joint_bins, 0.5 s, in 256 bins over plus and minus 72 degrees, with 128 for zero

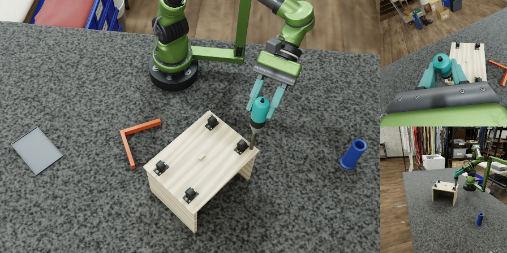R joints -42 10 20 95 -86 91 -110, 361 270 345, 76 -28 -58, -34 -94 0, 37. Camera 894 192 1108, -52 -8 -85, -13 99 -1

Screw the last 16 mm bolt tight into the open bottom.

129 126 128 127 130 126 124 74
